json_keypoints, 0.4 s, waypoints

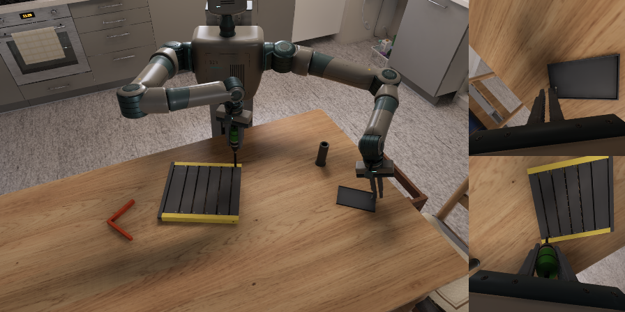R 425 41 171, -1 0 -100, -34 -94 0, 37. L 557 612 30, 9 33 -94, -25 -91 -34, 9. Base. Camera 1431 92 1114, -70 -4 -71, -4 100 -2
{"right": {"points": [426.1, 41.1, 290.6, 434.9, 67.9, 170.6, 415.6, 14.7, 170.6]}, "left": {"points": [546.7, 571.9, 143.1, 553.4, 598.2, 25.3, 560.7, 624.8, 35.3]}, "base": [0.0, 0.0, 0.000]}

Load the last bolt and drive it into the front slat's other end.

{"right": {"points": [426.1, 41.1, 285.9, 433.2, 63.3, 165.9, 417.2, 19.5, 165.9]}, "left": {"points": [546.6, 571.9, 143.2, 553.3, 598.0, 25.3, 560.7, 625.0, 35.4]}}
